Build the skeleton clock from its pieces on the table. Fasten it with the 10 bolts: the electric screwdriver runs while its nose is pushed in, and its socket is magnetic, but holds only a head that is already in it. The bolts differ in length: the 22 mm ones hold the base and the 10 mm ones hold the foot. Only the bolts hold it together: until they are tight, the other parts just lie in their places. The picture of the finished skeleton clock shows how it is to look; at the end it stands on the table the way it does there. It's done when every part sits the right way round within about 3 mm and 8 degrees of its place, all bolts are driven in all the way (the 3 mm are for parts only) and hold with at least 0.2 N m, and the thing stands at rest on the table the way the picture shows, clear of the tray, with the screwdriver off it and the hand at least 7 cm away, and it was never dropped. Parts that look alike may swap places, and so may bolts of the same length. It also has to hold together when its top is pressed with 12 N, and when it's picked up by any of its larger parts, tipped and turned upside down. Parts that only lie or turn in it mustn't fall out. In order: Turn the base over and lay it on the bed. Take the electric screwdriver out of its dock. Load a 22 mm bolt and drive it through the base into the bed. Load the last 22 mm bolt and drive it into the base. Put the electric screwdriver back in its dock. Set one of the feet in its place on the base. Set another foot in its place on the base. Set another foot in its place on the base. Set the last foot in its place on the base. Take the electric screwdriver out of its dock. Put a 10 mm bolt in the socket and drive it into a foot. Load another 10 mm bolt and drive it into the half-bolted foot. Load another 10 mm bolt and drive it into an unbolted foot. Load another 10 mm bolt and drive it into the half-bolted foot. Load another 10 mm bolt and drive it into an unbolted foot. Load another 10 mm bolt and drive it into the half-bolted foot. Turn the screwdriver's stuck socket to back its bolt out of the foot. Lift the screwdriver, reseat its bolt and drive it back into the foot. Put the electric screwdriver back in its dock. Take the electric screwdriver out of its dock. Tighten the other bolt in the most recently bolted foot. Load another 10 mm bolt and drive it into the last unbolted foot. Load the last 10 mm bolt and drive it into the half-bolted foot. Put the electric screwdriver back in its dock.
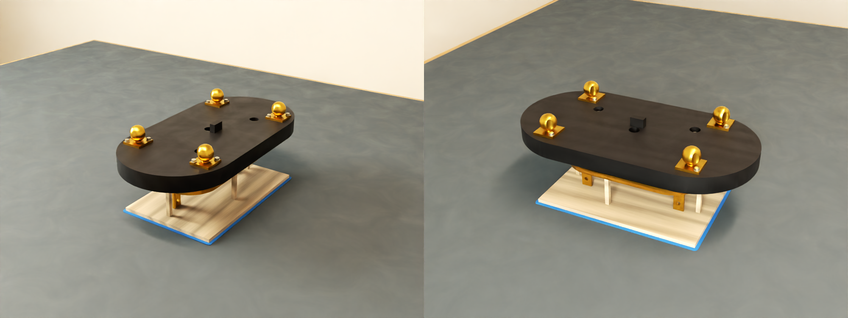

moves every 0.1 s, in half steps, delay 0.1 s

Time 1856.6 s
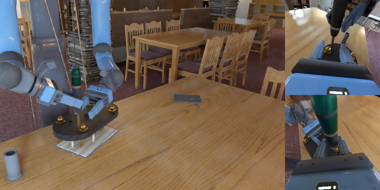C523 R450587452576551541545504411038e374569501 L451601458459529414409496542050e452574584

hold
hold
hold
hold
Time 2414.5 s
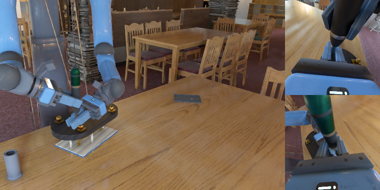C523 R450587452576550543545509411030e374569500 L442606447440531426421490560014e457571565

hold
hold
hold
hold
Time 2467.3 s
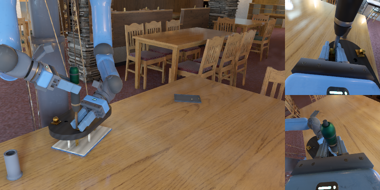C523 R449575452576551541545506411029e375569499 L446610450451541423415498553023e455572571

hold
L499492506498498498517
hold
hold
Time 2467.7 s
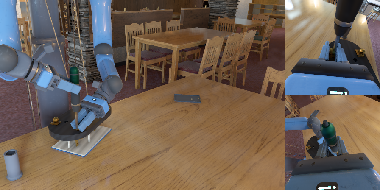C523 R449575452576551541545505411030e375569499 L446611450452541423415499552023e455572572

hold
L500498502500500500500
hold
hold
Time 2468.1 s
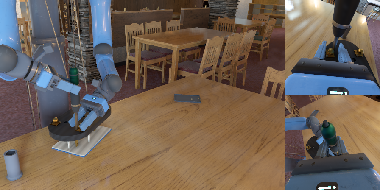C523 R449575452576551540544505410029e375569499 L446610450452541422415499552040e455572572

hold
hold
L503496508
L508492513
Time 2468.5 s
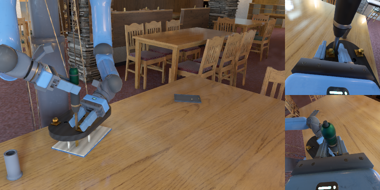C523 R449575452576551541545505411030e375569499 L446610450452541422415499552040e455572572

L509490517
L509490517
L510490515
L508492515500500500505
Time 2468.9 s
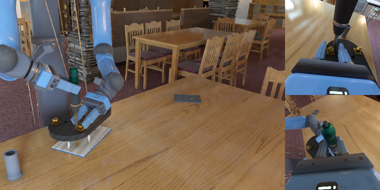C523 R449575452576551541545505411029e375569499 L448608453452541422415499552040e455573575

L509492517
L512490523500500500504
L514486522
L511486521
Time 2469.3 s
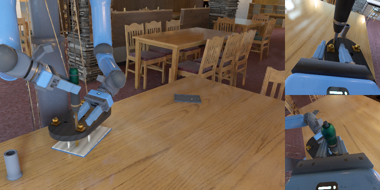C523 R449575452576551541544505411030e375569499 L450607456452541422415499552045e455573578

L508490515
hold
hold
hold
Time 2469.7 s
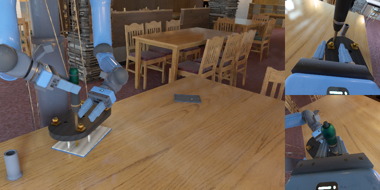C523 R449575452576551541545505411029e375569499 L452605459452541422415499552044e454574580

hold
hold
hold
hold
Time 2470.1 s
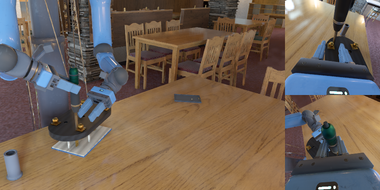C523 R449575452576551541545505411030e375569499 L452605459452541423415499552044e454574580

hold
hold
hold
L501496504
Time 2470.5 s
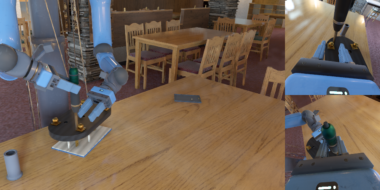C523 R449575452576551541545505411030e375569499 L452605459452541423415499552044e454574580

hold
hold
hold
hold
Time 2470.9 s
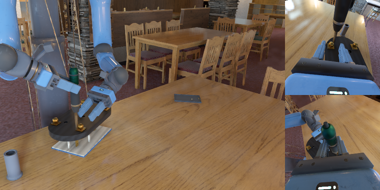C523 R449575452576551540544505411029e375569499 L452605459452541422415499552044e454574580

hold
hold
hold
hold
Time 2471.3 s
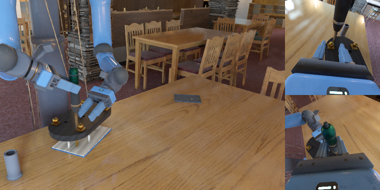C523 R449575452576551541545505411029e375569499 L452605459452541422415499552044e454574580

hold
hold
hold
hold
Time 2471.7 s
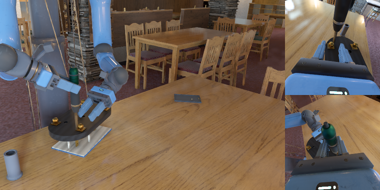C523 R449575452576551541545505411029e375569499 L452605459452541422415499552044e454574580

hold
hold
hold
hold
